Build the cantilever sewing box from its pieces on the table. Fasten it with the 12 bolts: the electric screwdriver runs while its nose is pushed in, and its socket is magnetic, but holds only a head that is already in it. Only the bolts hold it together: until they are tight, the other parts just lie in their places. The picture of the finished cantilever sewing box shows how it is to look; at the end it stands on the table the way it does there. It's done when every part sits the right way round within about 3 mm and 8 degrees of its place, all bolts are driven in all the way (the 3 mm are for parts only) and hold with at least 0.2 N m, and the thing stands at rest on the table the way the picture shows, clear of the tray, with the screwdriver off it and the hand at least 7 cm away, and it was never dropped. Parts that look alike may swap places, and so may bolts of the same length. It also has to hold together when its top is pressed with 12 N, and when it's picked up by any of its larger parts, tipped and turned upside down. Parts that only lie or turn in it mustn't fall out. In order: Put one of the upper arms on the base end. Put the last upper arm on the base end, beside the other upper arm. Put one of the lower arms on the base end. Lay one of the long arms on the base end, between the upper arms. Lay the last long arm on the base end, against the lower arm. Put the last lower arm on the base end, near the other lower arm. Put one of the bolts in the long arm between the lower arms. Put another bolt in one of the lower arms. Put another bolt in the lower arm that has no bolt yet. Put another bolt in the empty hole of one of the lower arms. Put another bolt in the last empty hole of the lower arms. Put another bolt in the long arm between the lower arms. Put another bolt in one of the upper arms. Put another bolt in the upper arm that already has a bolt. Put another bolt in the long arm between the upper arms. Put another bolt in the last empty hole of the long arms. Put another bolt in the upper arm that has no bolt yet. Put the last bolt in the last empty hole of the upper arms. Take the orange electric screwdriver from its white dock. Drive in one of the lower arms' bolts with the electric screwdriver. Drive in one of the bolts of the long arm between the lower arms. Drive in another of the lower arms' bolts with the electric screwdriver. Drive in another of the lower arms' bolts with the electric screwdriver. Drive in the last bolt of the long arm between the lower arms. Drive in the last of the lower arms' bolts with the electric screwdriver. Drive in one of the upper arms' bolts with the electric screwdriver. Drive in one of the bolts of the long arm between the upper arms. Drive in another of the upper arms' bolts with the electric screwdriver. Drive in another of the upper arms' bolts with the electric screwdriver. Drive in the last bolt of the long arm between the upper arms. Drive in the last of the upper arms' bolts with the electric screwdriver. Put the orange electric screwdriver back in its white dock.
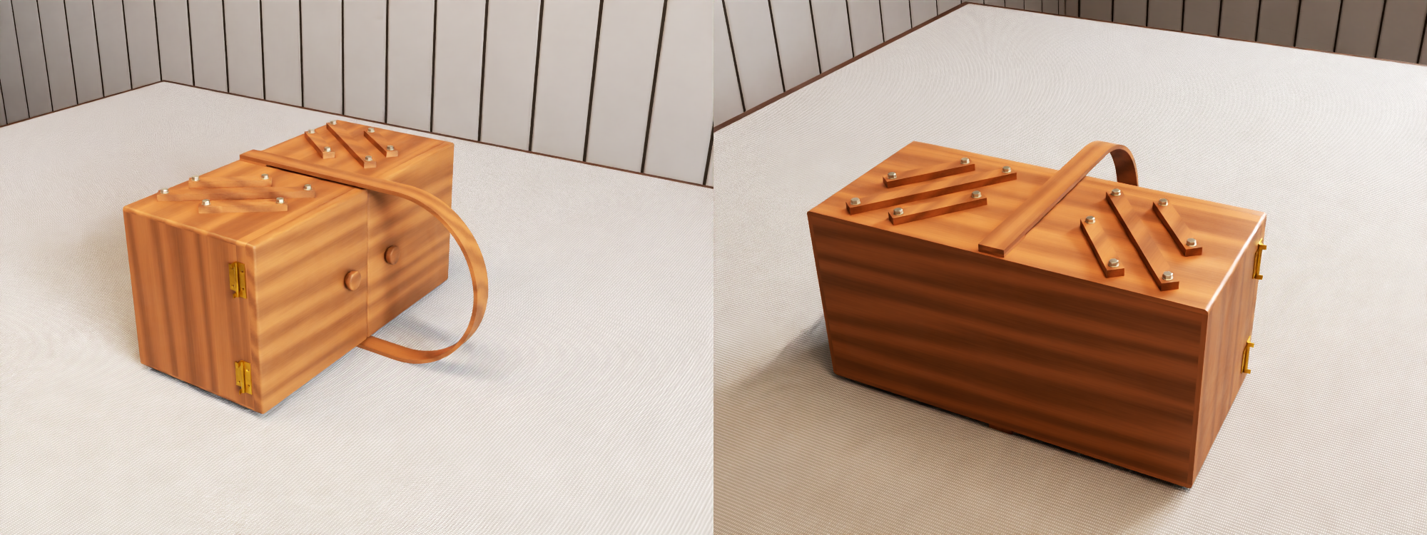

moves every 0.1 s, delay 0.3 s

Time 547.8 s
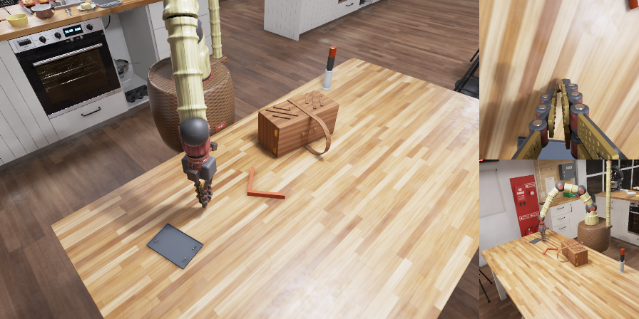C542 R471691423499600499592501460006e460538486

R542494540
R542496539501498500500
R542499537501497499500
R539503533501497499500
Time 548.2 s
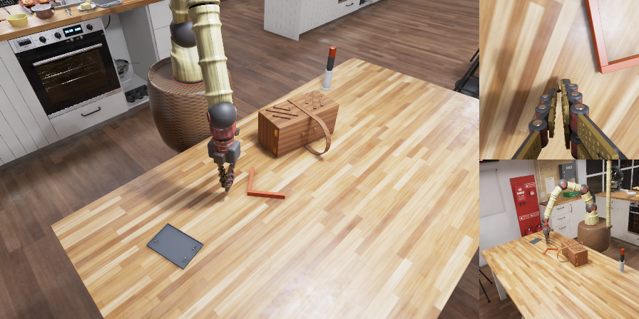C542 R487689437499600499593501463006e468534492

R531506528501498499500
R520509519
R510510511
R503509505
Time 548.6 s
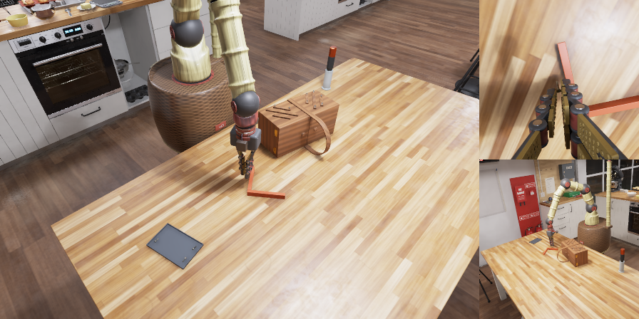C542 R503690451498600499594501466006e477532500

R500506501
R499503500
hold
R500499501
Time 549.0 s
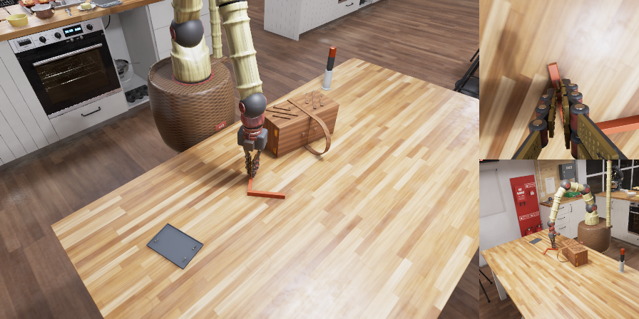C542 R507694456499600500594501467006e482534500

hold
hold
hold
hold
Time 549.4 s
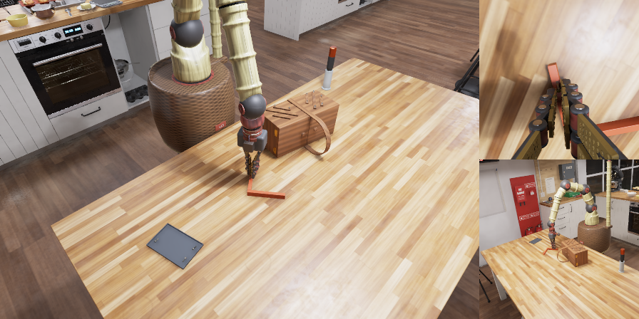C542 R507695455499600500594501467006e482535500

R499499500499499500514
R499499500499500500504
R499499501500500500500
hold
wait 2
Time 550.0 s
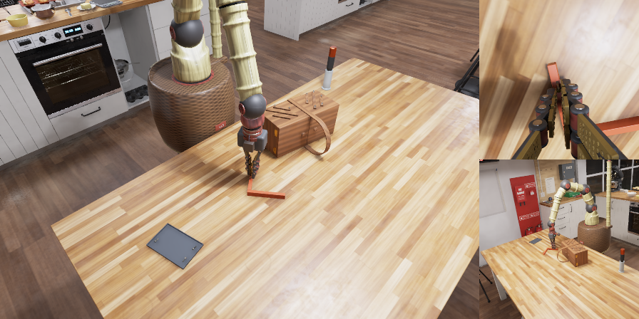C542 R507695455499600499594501467006e482535500

R500499501500499500500
R501498501502496499500
R501497501504492499500
R501497501508488498500
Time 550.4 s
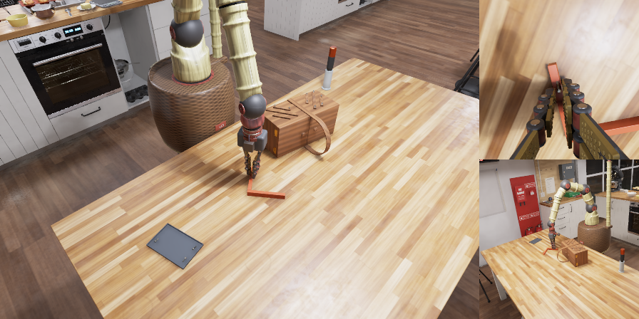C542 R507695455499600499594501467010e482535500

R500497501512488498500
R500498501516491497500
R500498502518495496500
R499499503520499496500
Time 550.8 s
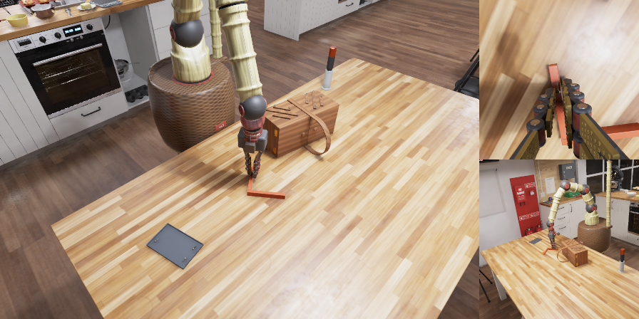C542 R508694456500600505597501477010e482535498

R499498502520500496500
R499499500520500497500
R499499499520500497500
R499499499521501497500
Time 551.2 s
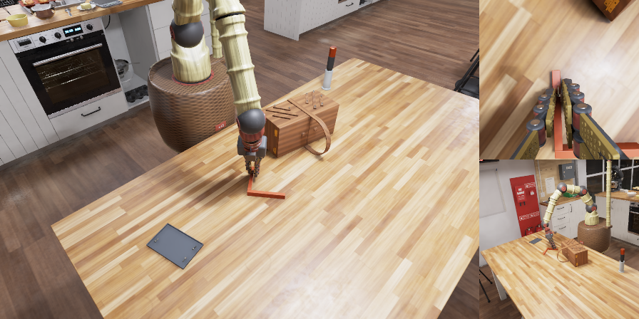C542 R508694456503596529599501486010e480542489

R499499499521501497500
R499500499520500497500
R499501499520500497500
R499501499520500497500
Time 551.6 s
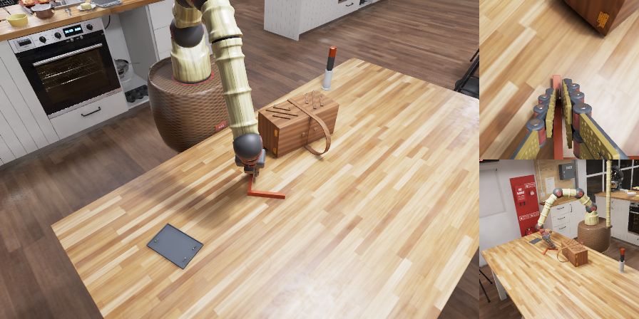C542 R508694455507584555599501486010e479554478

R499502499521500497500
R500502500521500497500
R499502501520501497500
R500502500519501497500
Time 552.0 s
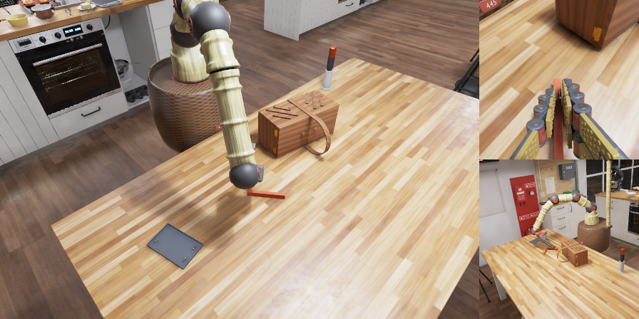C542 R507695454510565576599501486010e478571467

R499501500517500498500
R499501500513500499500
R499500501508500499500
R499500502504500500500
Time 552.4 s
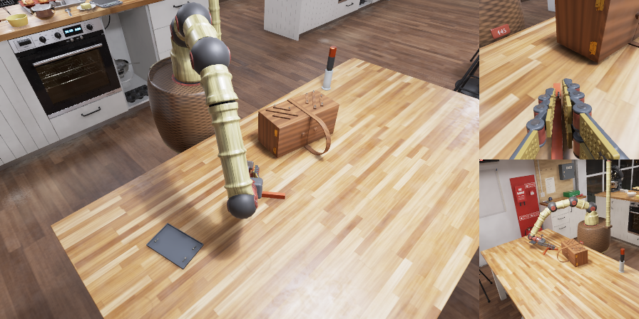C542 R507696453513541590599500486010e477591460

R500499502
hold
hold
hold
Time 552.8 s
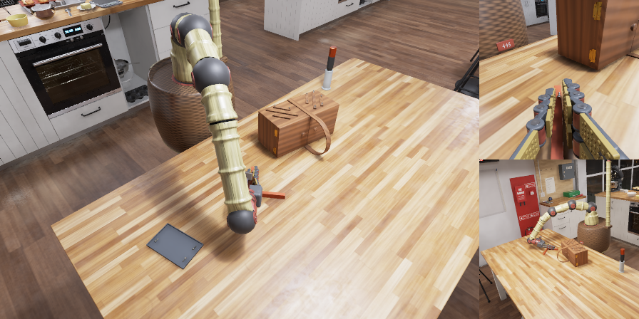C542 R507697453513528595599500487010e477602458

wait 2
R500498502
R501498503
R501499504
hold
R500498502
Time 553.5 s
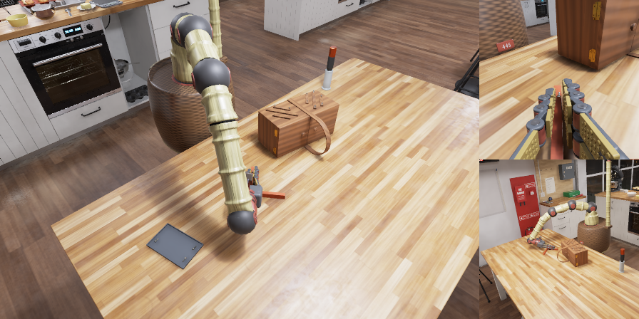C542 R507696453513528595599501486010e477602458

hold
R500498501
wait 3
R500498502500500500490
hold
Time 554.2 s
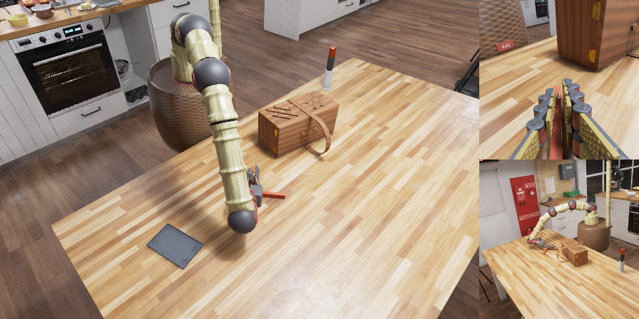C542 R508696453513528595599501486010e477602458

hold
hold
hold
hold
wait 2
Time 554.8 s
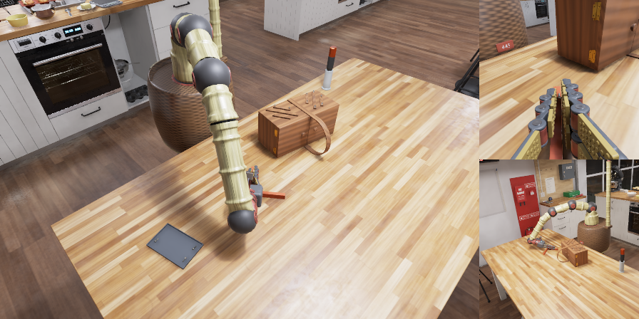C542 R508696453513528595599501486007e477602458

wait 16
R500496501
R500494501
R501488502
R501483503499500500500
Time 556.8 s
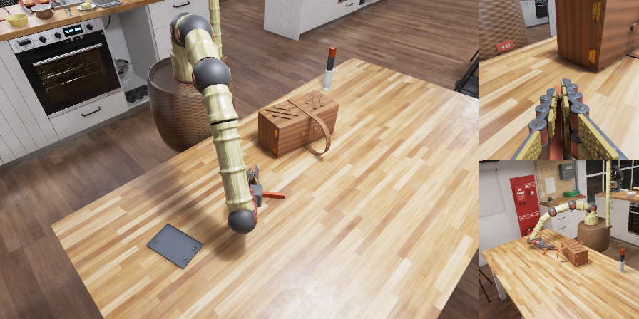C542 R508696453513528595599501487006e477602458

R502478504496500500500
R504476506494500500500
R507475509491499500500
R510476511487499500500
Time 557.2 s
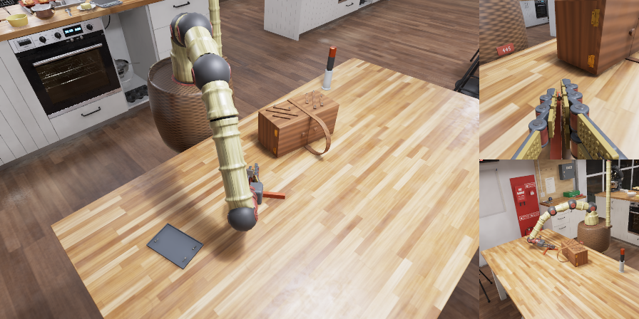C542 R508693453513528595599501486006e477598459

R512476513484499500500
R512476515483499500500
R512476515483498500500
R512476515483498500500
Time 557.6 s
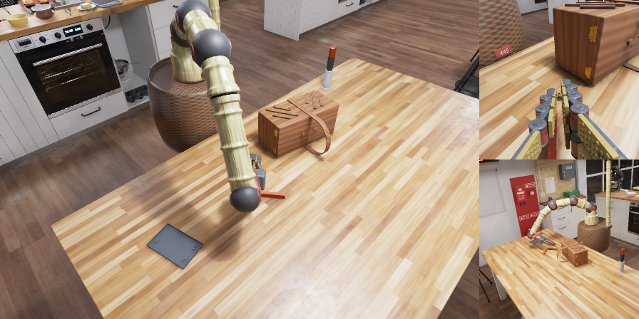C542 R510684456513540591599499487006e479580463

R513475516483499501500
R515474518482499501500
R516473518481498500500
R517472519481497500500
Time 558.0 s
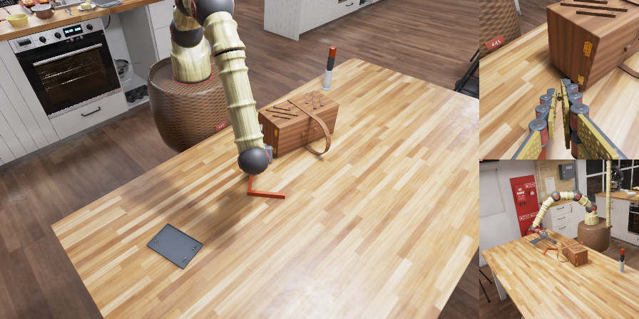C542 R515675462511560579599496489006e481557474

R517470519481497500500
R518467519481497501500
R520469522480497501500
R523473525478497501500
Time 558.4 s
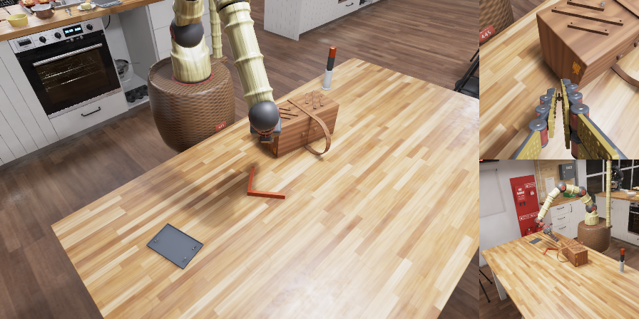C542 R523664470509581559600494493006e482531498

R526480529476496501500
R528485532475495502500
R532491536476494502500
R535496538478493502500
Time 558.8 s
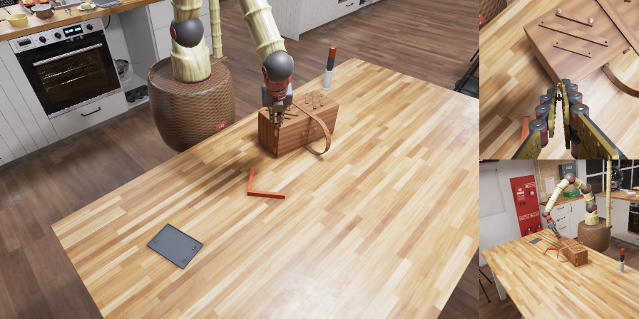C542 R530654478506593536600494499006e480518515

R533500535482494501500
R527504528487495501500
R517507518493497500500
R508510511497498500500
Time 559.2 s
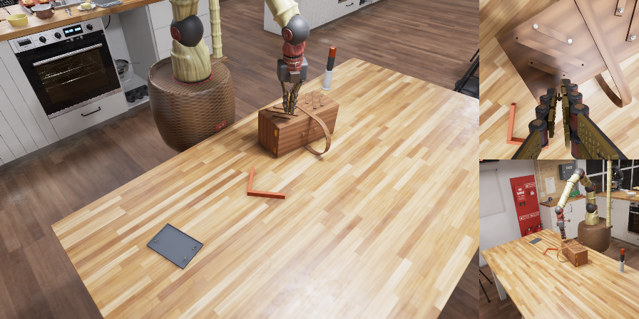C542 R543650492501600503600499508006e481510536

R501509505
R498507502
R498503501
hold
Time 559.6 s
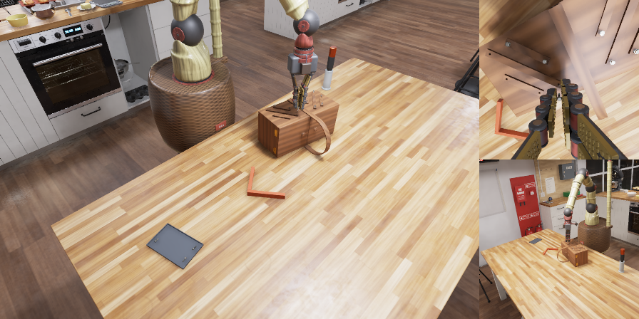C542 R551653501500599489599502514006e485511542

hold
hold
hold
hold
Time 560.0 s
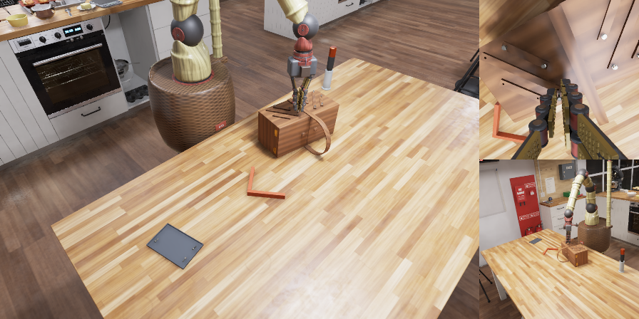C542 R551656502500599490599501514006e486512542

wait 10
R498499500
R497499501
R497500501
R497501501
R498502500
R498502500
R499502500
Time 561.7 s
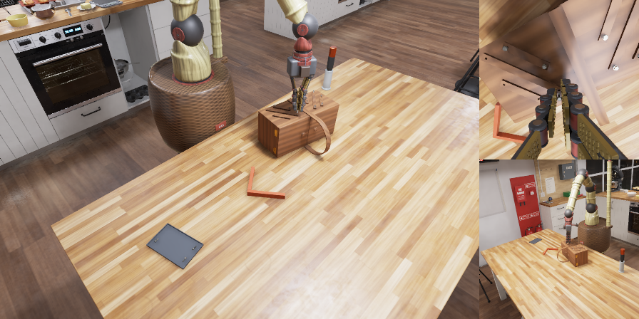C542 R551656502500599490599501514006e486512542

R499501500
R499501500
hold
R498501500
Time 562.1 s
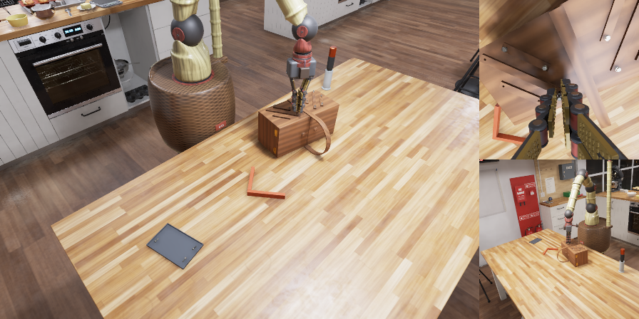C542 R551657502500599490599501514006e487512542

R498498500
hold
hold
R499499500
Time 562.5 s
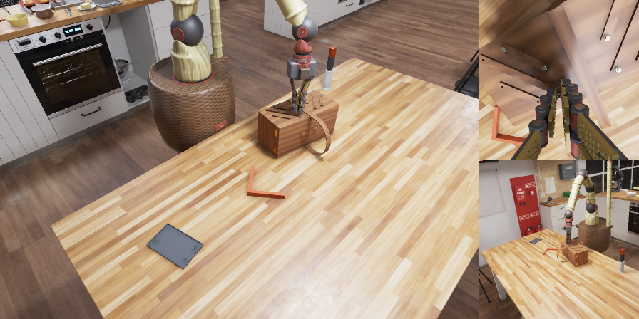C542 R551658502500599489599501514006e487513542

hold
hold
hold
R498497500500500499500
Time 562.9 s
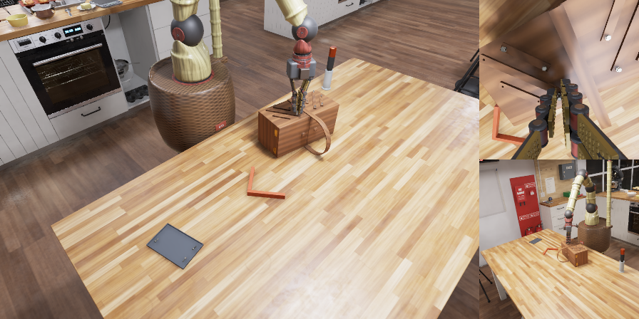C542 R551658502500599490599501514006e487513542

R498496500
hold
hold
hold
hold
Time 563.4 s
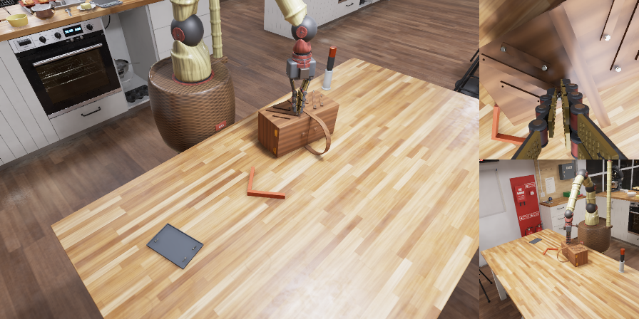C542 R551657502501599490599501514006e486512542

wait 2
R499498501
hold
R499499501
hold
R498500500
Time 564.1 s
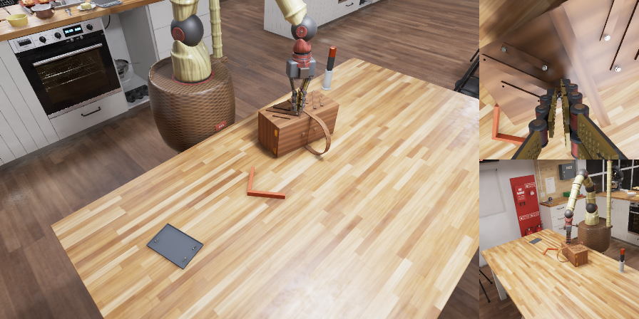C542 R551657502501599490599501514006e486512542

hold
hold
R499499500
R499500500
